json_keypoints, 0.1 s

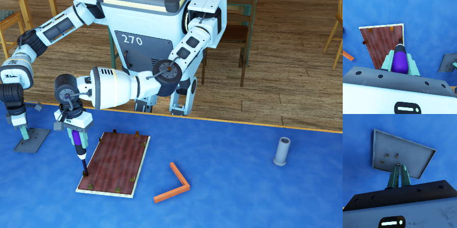R 512 -343 28, 0 0 -100, 68 74 0, 8. L 582 11 171, -2 1 -100, -1 -100 -1, 32. Base. Camera 1200 628 878, -74 -34 -59, -42 91 0
{"right": {"points": [512.1, -342.8, 148.4, 502.3, -353.2, 28.4, 521.4, -332.5, 28.3]}, "left": {"points": [583.6, 9.7, 291.3, 581.5, -15.2, 171.1, 581.7, 36.7, 171.6]}, "base": [0.0, 0.0, 0.000]}

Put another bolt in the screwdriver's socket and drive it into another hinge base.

{"right": {"points": [512.4, -342.8, 137.4, 502.1, -353.6, 17.4, 521.7, -332.2, 17.3]}, "left": {"points": [584.0, 10.0, 286.8, 581.6, 0.9, 166.7, 581.7, 20.9, 166.9]}}
